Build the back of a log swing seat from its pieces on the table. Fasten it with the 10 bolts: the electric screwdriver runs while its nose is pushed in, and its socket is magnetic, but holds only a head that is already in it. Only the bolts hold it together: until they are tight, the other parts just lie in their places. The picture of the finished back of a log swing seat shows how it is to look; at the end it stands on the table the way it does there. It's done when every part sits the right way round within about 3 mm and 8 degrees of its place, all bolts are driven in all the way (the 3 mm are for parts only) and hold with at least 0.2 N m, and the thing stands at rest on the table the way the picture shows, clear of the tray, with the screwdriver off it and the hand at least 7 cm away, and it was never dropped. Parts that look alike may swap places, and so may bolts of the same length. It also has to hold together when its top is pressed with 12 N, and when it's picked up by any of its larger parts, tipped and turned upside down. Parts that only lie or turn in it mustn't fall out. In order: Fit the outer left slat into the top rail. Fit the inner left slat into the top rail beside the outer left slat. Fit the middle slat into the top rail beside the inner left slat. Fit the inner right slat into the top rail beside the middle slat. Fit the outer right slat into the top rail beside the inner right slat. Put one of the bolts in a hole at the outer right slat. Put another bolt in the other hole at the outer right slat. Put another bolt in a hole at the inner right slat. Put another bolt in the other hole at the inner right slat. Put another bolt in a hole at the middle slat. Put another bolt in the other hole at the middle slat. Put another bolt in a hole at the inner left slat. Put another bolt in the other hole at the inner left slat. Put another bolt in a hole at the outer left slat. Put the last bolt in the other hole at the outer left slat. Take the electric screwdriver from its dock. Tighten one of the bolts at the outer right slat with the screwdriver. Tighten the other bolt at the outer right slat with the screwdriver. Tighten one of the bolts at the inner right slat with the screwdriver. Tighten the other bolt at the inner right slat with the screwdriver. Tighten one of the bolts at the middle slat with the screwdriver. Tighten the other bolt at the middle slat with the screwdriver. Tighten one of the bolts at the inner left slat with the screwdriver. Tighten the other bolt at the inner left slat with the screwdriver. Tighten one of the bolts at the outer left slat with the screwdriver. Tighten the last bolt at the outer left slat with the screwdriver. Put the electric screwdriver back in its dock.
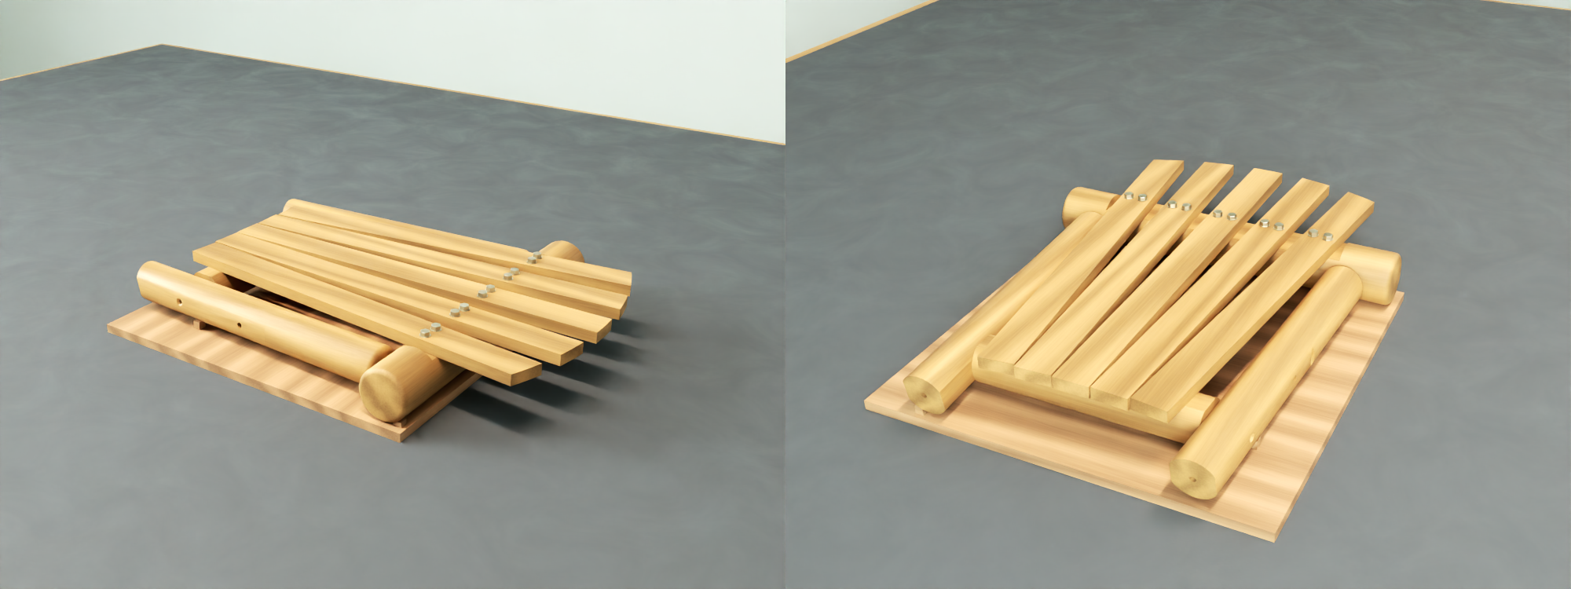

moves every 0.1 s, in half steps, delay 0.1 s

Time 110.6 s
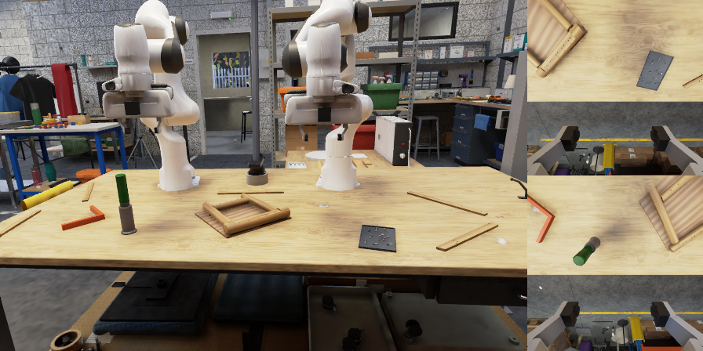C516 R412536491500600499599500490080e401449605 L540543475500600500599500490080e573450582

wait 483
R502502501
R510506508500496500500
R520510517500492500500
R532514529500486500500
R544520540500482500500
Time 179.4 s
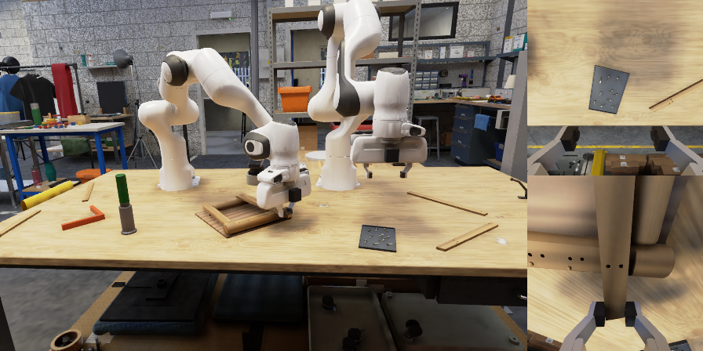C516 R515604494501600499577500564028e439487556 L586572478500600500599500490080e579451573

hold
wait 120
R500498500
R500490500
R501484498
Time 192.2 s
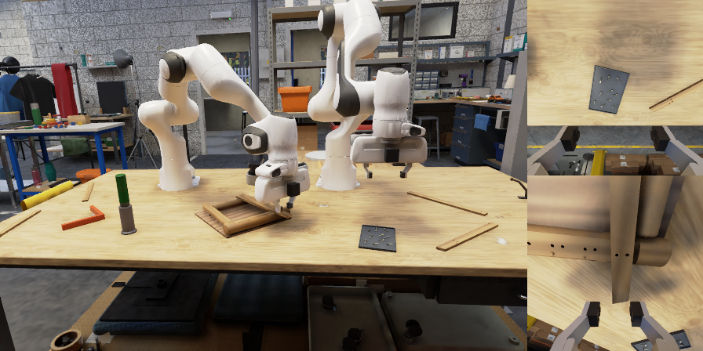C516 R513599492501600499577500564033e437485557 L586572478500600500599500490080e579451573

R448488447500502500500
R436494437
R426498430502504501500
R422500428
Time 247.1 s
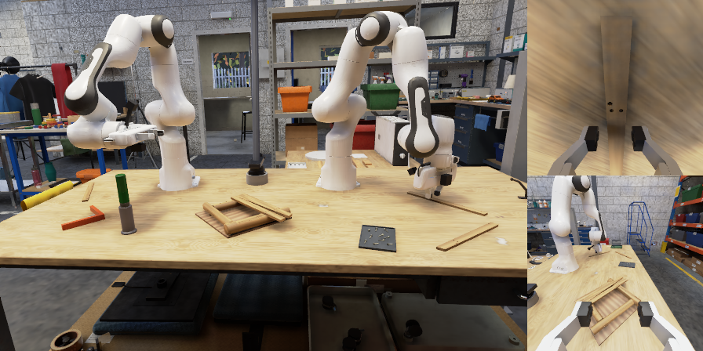C516 R417540513599500489489500401050e391451594 L654611541500600500586500551037e607462559

L502508501
L500504500
L500502500498500499495
hold
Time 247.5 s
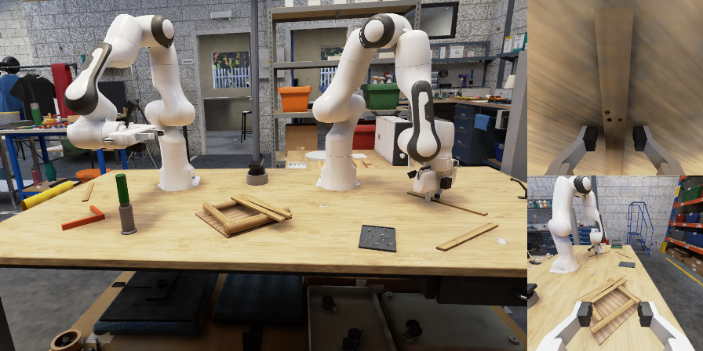C516 R417540513599500489489500401050e391451594 L654613541500600500586500551040e609464558

L502498501500500500500
L501498498500500500461
hold
hold
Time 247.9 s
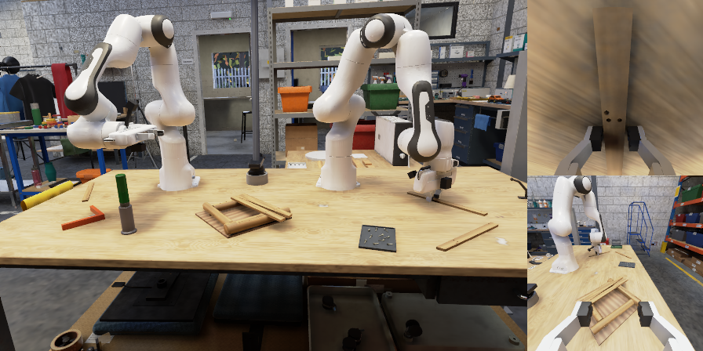C516 R417540513599500489489500401050e391451594 L654613541500600500586500551021e609464558

hold
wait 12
R500500500497500501500
R504500499493500502500 L500494500
R511502497487500502500 L500488500
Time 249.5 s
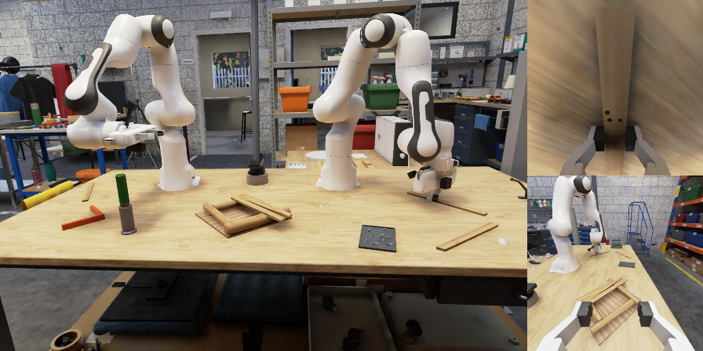C516 R417540513599501489489500401050e391451594 L654613541500600500586500551021e610464558

R518502495477500501500 L497476495502498501500
R527504496468498502500 L492466491501496504500
R535502495456500505500 L485454481502492507500
R543502491448500506500 L475448473503488511500
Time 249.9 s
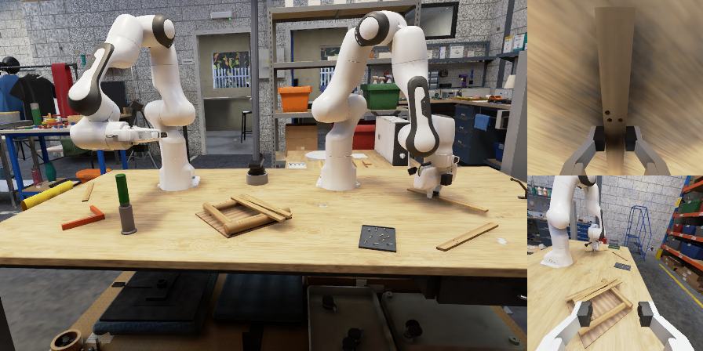C516 R420540512599500490490483402050e391451593 L653609540499600500585501552021e604461560

R545502490445500507500 L460444460503482516500
R547502492443500507500 L448444454506478521500
R546502494443502507500 L434446449507476525500
R546502494444502505500 L424450448508474528500
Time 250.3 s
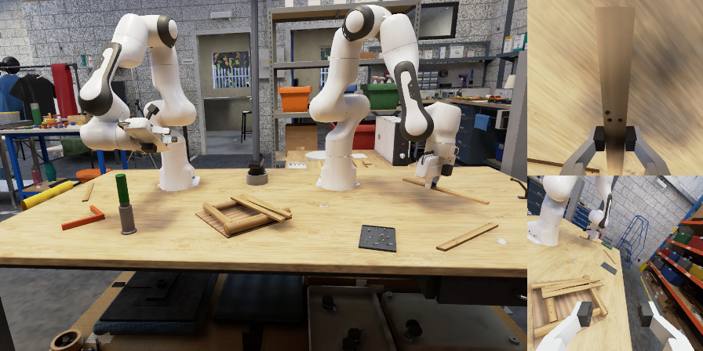C516 R430541510599501490492444418050e394451593 L645597532488599502577508563021e595454570

R546502494443500507500 L414454447508472528500
R544504493443500507500 L409456449510472526500
R546502494441500506500 L405460455512474527500
R547502492441502506500 L404464458512476527500
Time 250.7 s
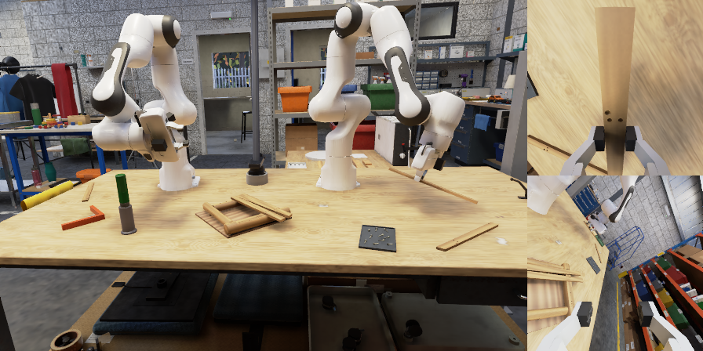C516 R440541509599501490495414450050e396451593 L628587522469595504559516579021e590451578

R547500490443500507500 L401468462514474528500
R547502490443500507500 L400468463514474528500
R547502492443502507500 L400472470516476528500
R549504493444502505500 L400472472517478526500
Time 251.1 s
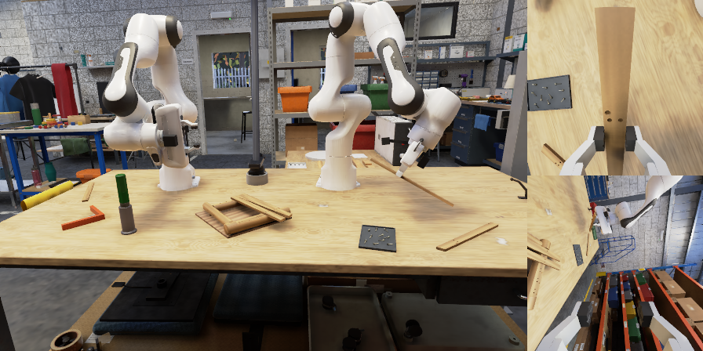C516 R450542507600501490500400492050e398451591 L607580514451587506540516590021e587450581

R547506492444500505500 L400474472519478527500
R545506491443500507500 L399476474520478528500
R543504491443502507500 L395478479521478526500
R540504492448502506500 L392480482521478526500
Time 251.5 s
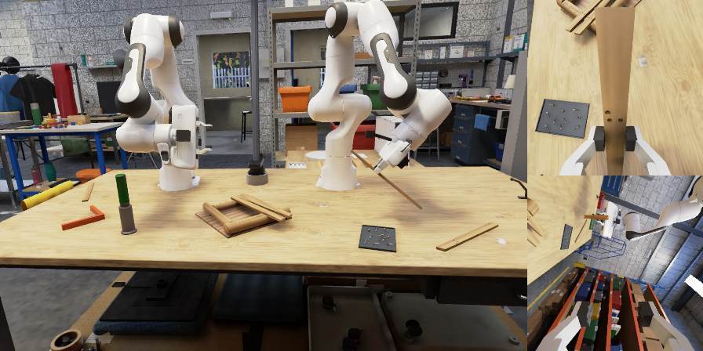C516 R460543505600500490504407536050e399452588 L585574508435575508521508597021e585450580

R537504497456500505500 L394480482523480526500
R528502497467500504500 L396478483523482526500
R520504498478502503500 L396476485525482527500
R511504497485502501500 L394478489525484525500
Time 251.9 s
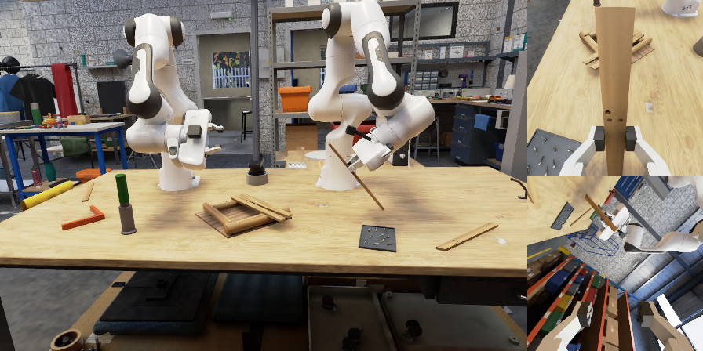C516 R468544504600501490507425565050e400453586 L563570504421561510506492600021e582450578

R505502497 L395480493525484525500
L392478494527486526500
R500500500500500500500 L391478500527486526500
L392478503527488526500
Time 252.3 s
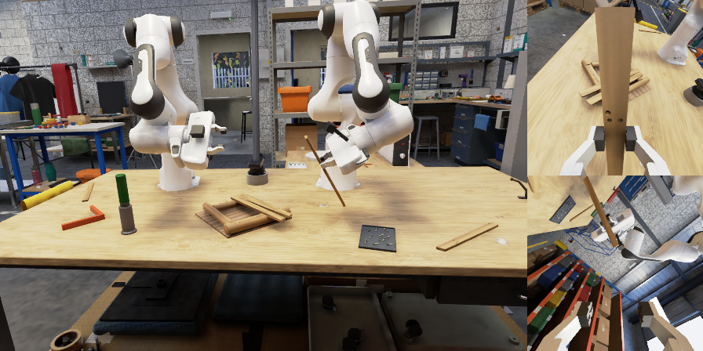C516 R470544503599501489508429570050e401453585 L540565503411544511498472596021e579451574

L394480508527490526500
L397482513530490524500
L399482520530492524500
L403480527530492524500
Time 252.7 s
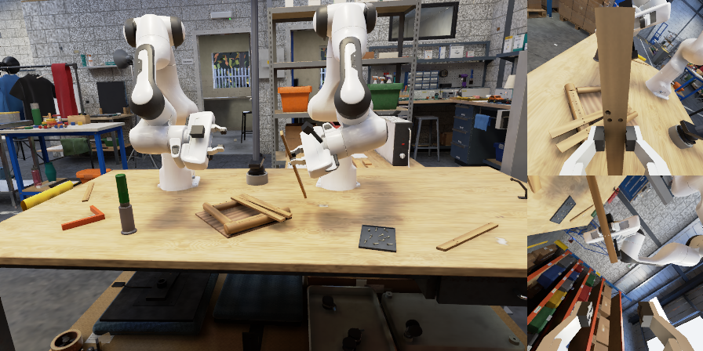C516 R470544503599501489508430570050e401453585 L517560505404525512498451587021e574452571

L404482530528494524500
L408486531525496521500
L412490530520496517500
L418492526513496511500
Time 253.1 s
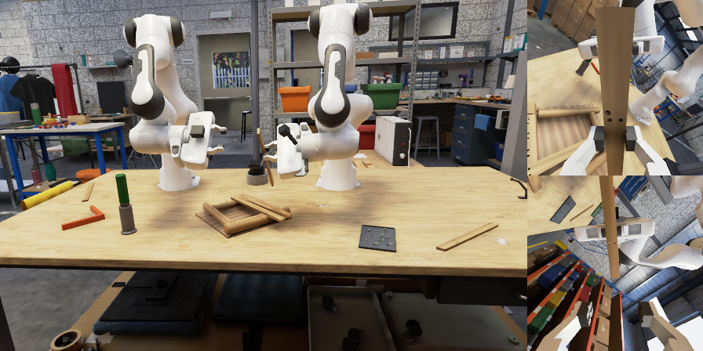C516 R470544503599501489508429570050e401453585 L496556511401507512505434575021e569453568

L433496518508498507500
L449500509
L465502503
L477500501
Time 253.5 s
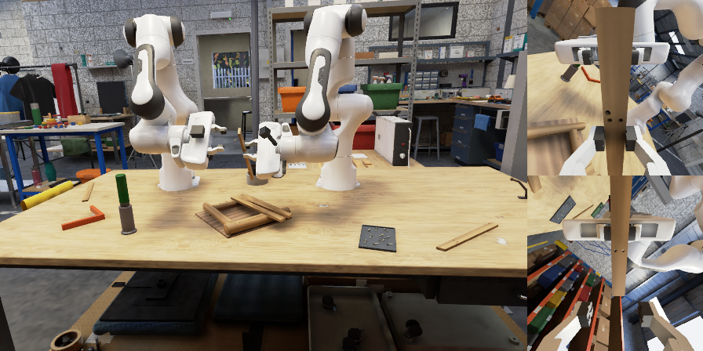C516 R470544503599501489508429570050e401453585 L482555515401500511508429570021e564455566

L489500501
hold
L500502500
hold
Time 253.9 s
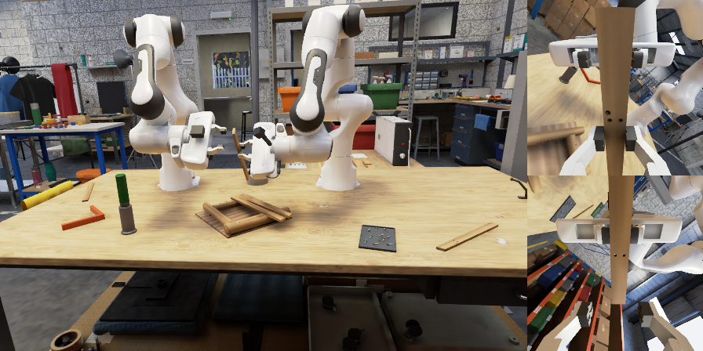C516 R470544503599501489508429570050e401453585 L479555515401500511508429570021e563455566

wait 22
R504498499500500500496
R509498499
R515496499500500500488
R521494499
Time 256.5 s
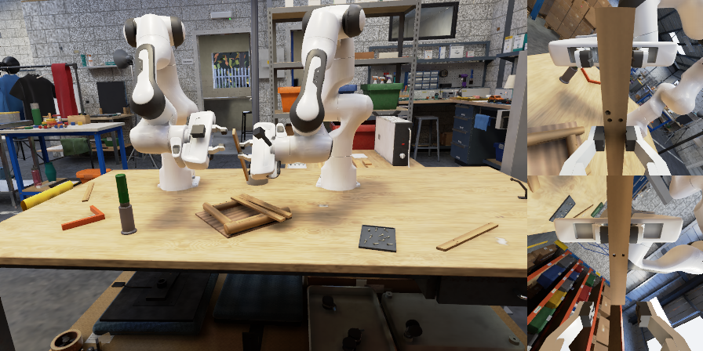C516 R471544503599501489508430570046e401453585 L479556515401500511508429570021e563455566

R526494498
R527496496
R524496497
R517498499e497502497
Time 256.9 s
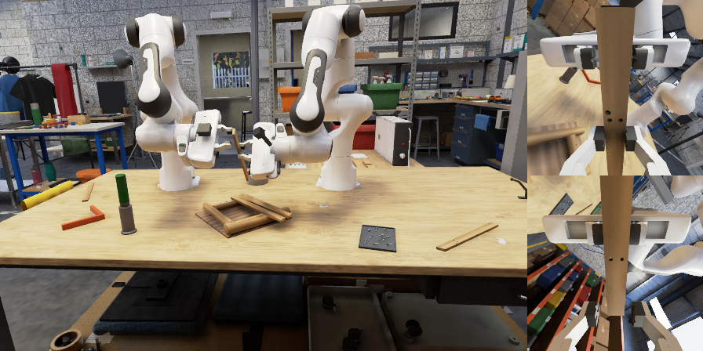C516 R476543502599501489508429570036e402454585 L479556515401500511508429570021e563455566

R511500499500502500503
hold
hold
R500500500500500500495
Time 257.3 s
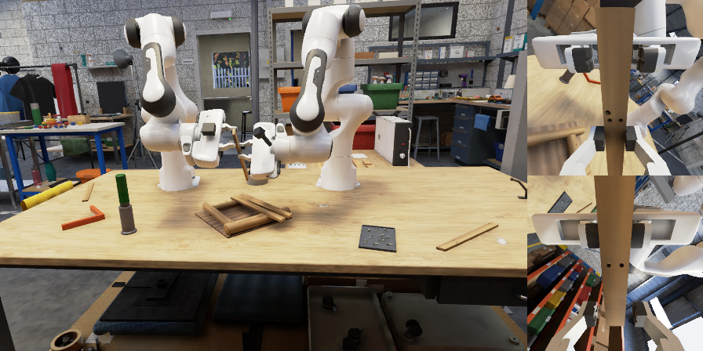C516 R478542502599500489508429570039e402454584 L479556515401500511508429570021e563455566

R500500500500500500461
hold
hold
hold
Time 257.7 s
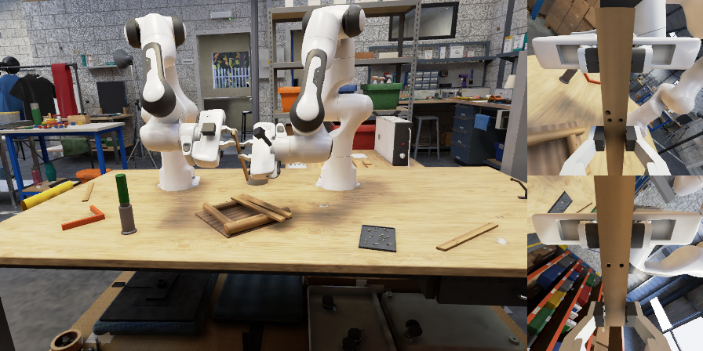C516 R478543502599501489508429570021e402454584 L479556515401500511508429570021e563455566

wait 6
L500500500502500501519
hold
hold
hold
hold
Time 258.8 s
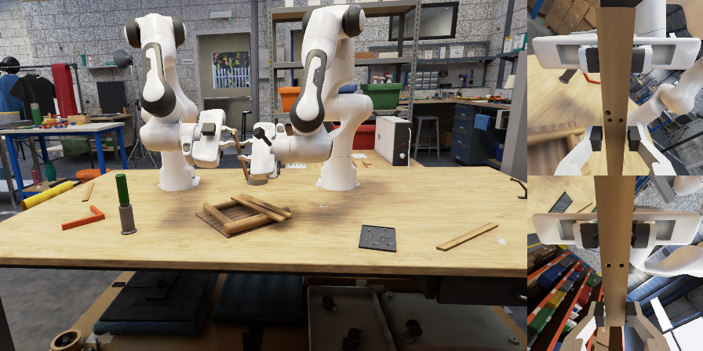C516 R478543502599501489509429570021e402454585 L479555515401500511508429570035e563455566

hold
hold
L507500498
L518500497
L531500495
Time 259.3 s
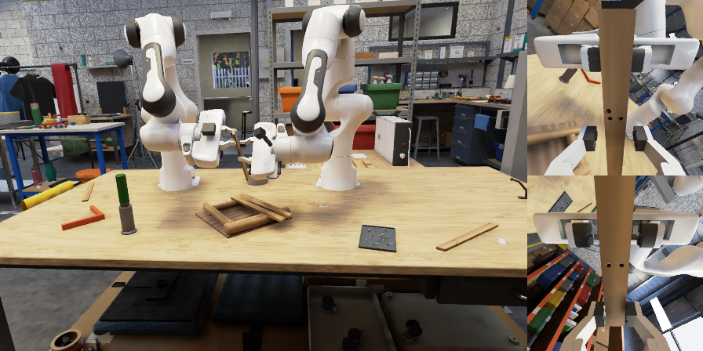C516 R478543502599501489508429570021e402454584 L480556515401500511508429570040e563455566

L537500495
L537500495
L528500497
L516498497
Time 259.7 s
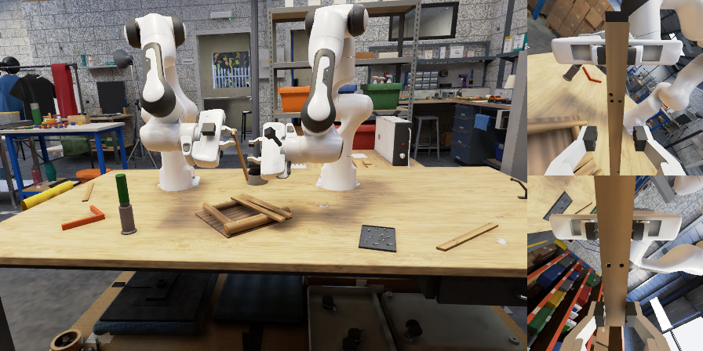C516 R478543502599501488509429570021e402454584 L487556514401500511508429570040e566454566

hold
L500500500
hold
hold
L500500500
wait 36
L504500499
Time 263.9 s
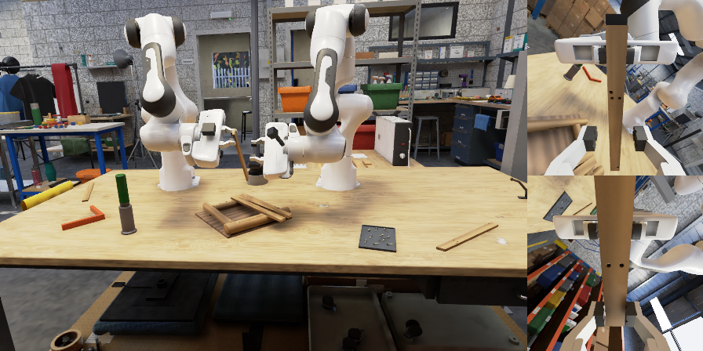C516 R478543502599501489509429570021e402454584 L489555514401500511508429570040e566454567

R497500501 L513498498
R496502501501500503500 L527496494
R494506498502500507500 L541492490
R497510495502500513500 L556488484
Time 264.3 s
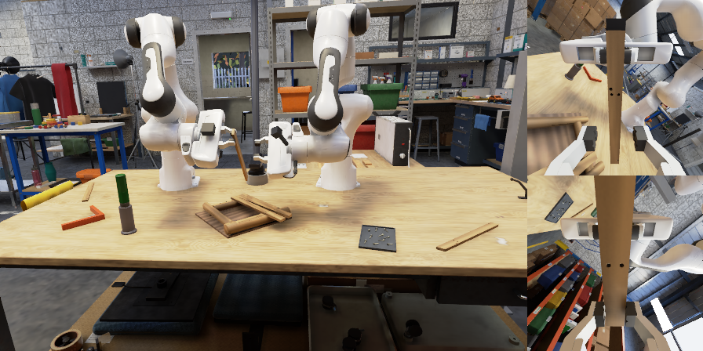C516 R478543502599502488509429570021e402454585 L493555513401500511508429570040e568454567

R502516492503500522500 L574482480
R509522490505500531500 L585480477
R516528488507500538500 L590480475
R521530486507500544500 L593482471497500501504
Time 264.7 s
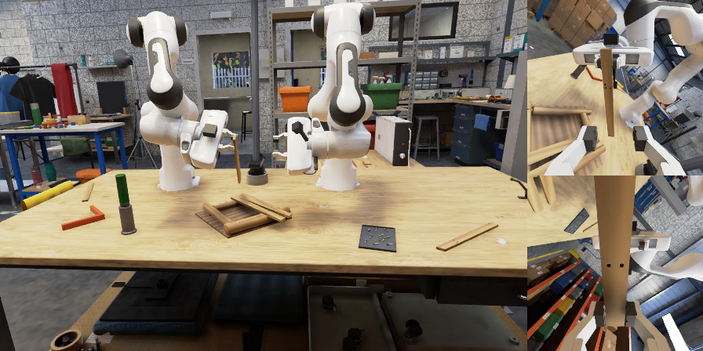C516 R479547500597520489522430568021e403453586 L509551509401500510507429570040e573452570

R525532483506502546500 L594484470
R526532483505502548500 L595486468500502500510
R527534481505502548500 L597490468
R528534480505502548500 L597492466
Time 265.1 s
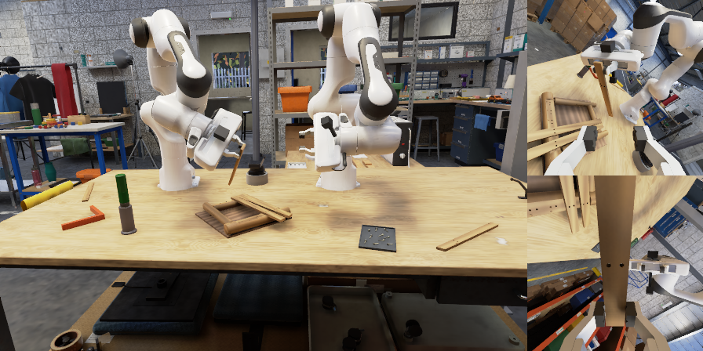C516 R483554497585552490545438564021e406454585 L529548502401500510507429570040e578452569

R528538480506502546500 L594494470
R528542480506502546500 L585494473
R528546480506502546500 L571494477
R530550478504502547500 L554496482
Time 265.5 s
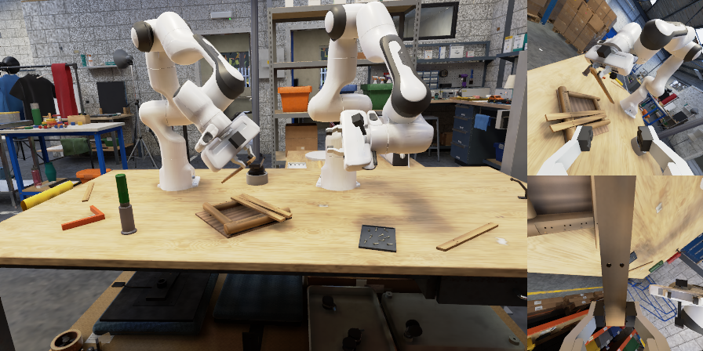C516 R489562492562578493565454561021e410457578 L548546497401500511507429570050e583454565

R530556478504502547500 L538498487
R530564480504502546500 L523500493
R527574481505502544500
R523582482503502541500
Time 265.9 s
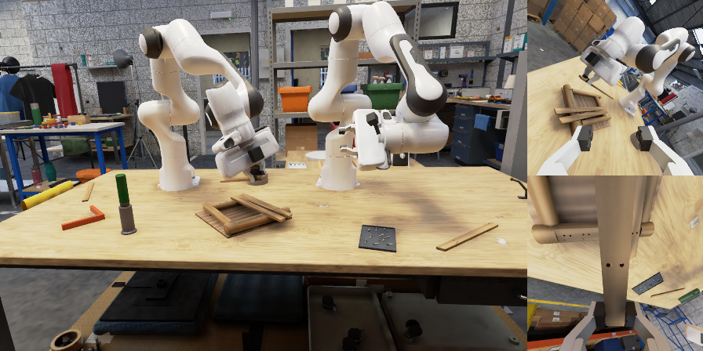C516 R496574487533594496578476558021e419464570 L556546494401500511508429570050e585456562

R518584483502502539500
R515580486502502532500
R513570492502502526500
R508556494501502517500
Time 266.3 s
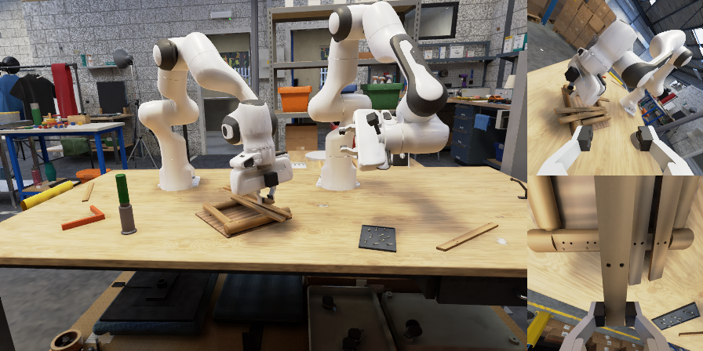C516 R500591483507600498582495556021e432476562 L556546494401500511508429570050e585456561

R505538497501500511500
R501524498500500506500
hold
hold
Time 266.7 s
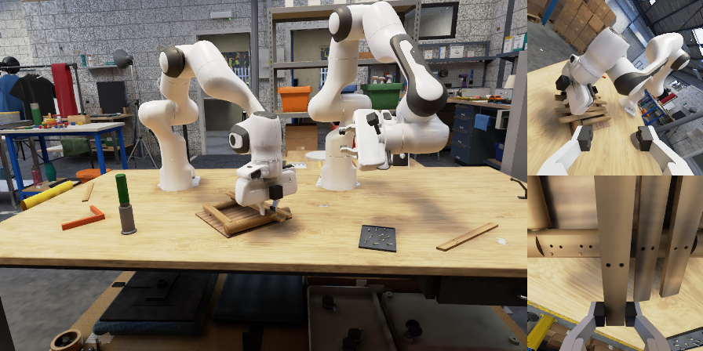C516 R501598483500600499583501556021e438482559 L556546494401500511508429570050e585456561

hold
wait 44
R500502500
R500508500
R500514500
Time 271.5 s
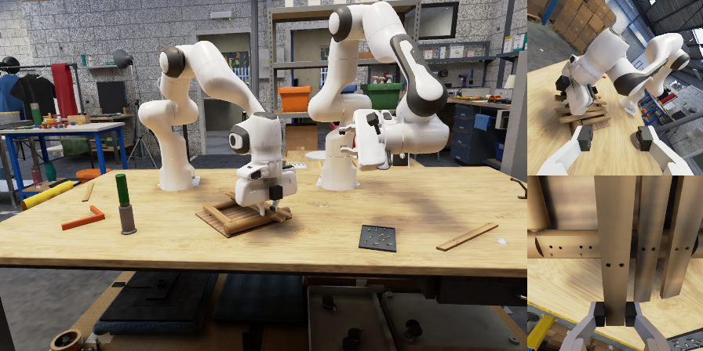C516 R501598483500600499583501556021e438483559 L556546494401500511508429570050e585456561

R499520502
R499522504
R498518506
R497512503
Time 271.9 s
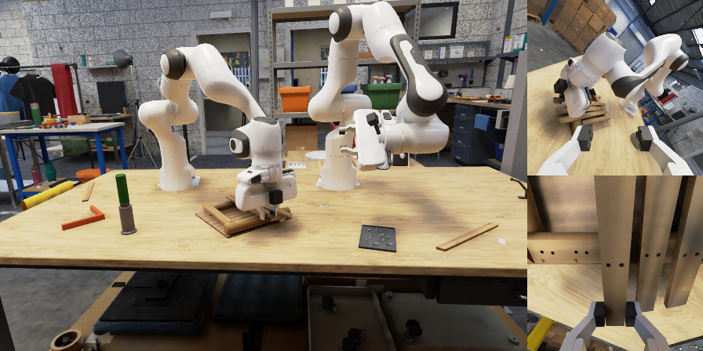C516 R501602483500600499583501556021e439485558 L556546494401500511508429570050e585456561

R497508501
R497508501
hold
R500502500
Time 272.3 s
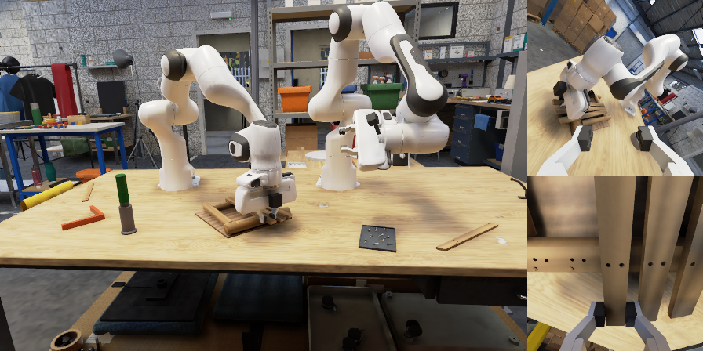C516 R501604484500600499583501556021e439485558 L556546494401500511508429570050e585456561

hold
R500502500500500500515
R500502500500500500505
hold
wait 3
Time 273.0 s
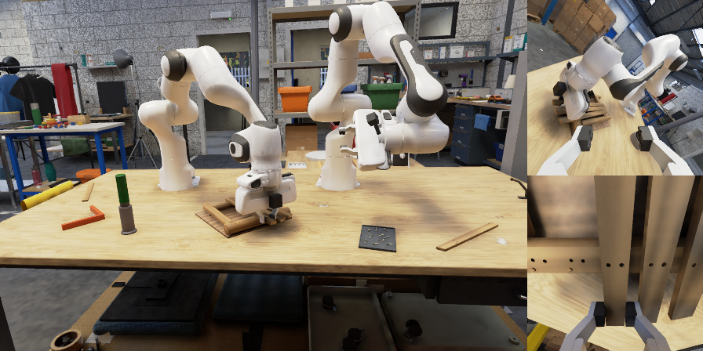C516 R501604484500600499583501556024e439486558 L556546494401500511508429570050e585456561

hold
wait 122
R500498500
R500496500
R500490500
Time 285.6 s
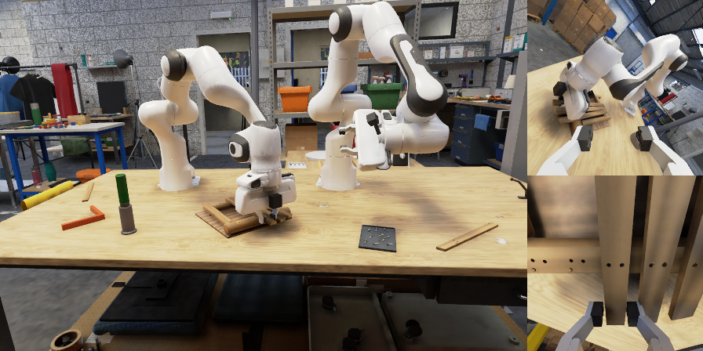C516 R501604484500600499583501556026e439485558 L556546494401500511508429570050e585456561

R499484502
R494472500501502498500
R483464501501508496500
R467456498500514494500
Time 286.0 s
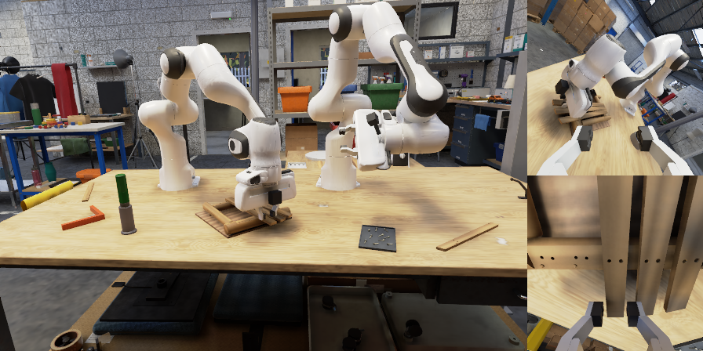C516 R500601484500600499583500556026e438483559 L556546494401500511508429570050e585456561

R451454501501520490500
R434454504504528487500
R420458512505534485500
R410460517506538483500
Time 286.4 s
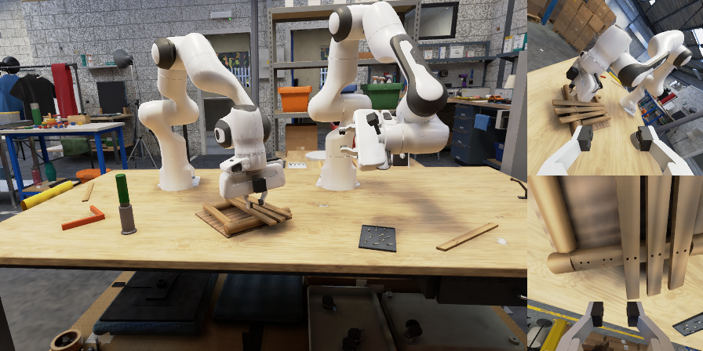C516 R490591484508600499590494542026e430474563 L556546494401500511508429570050e585456561

R403462519507542483500
R402468523509542484500
R402474529511540485500
R401476533511540487500
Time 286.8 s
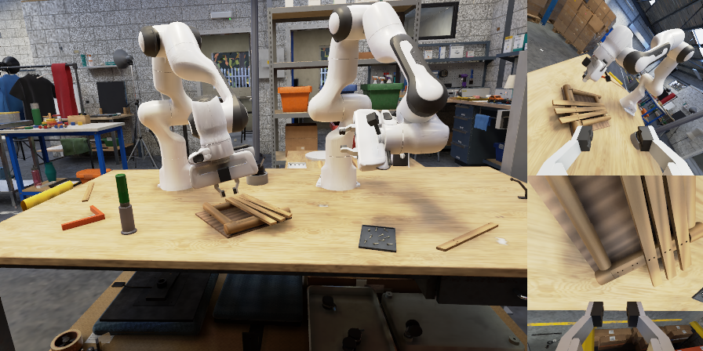C516 R470583489520598499597480513026e418463571 L556546494401500511508429570050e585456561

R402476537513540487500
R401480539514540488500
R401482539516540490500
R402484542516538490500
